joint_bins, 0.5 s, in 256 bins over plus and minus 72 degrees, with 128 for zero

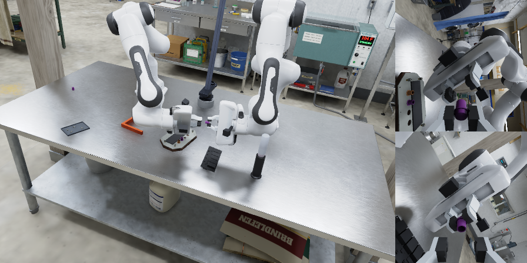R joints 3 44 33 109 85 67 -28, 495 128 178, -34 94 -1, 47 18 87, 30. L joints 19 15 -18 153 111 90 -84, 476 174 179, 34 -94 0, -13 -5 99, 15. Camera 1554 472 842, -80 -26 -54, -36 93 8

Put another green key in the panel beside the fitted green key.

131 130 129 126 130 125 128 97 128 128 128 128 128 128 128 0
